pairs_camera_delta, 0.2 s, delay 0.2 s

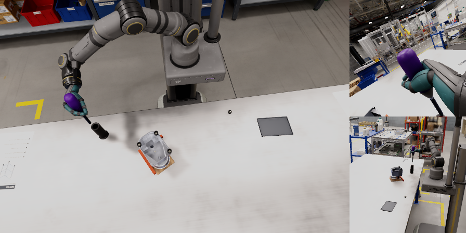R -327 -16 696, 77 64 -2, -60 71 -36, 0, tips 12 36 103, 17 48 103, 4 39 103. Base. Camera 870, -4 -46 -89

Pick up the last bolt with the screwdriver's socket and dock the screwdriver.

position x=-1 y=-15 z=-28 rotation rx=+0.1 ry=-0.2 rz=+0.1 thumb thumb_x=-2 thumb_y=+4 thumb_z=-1 index index_x=+0 index_y=-1 index_z=-1 middle middle_x=+0 middle_y=-3 middle_z=-1 | base forward=+0 left=+0 turn_left=+0.0
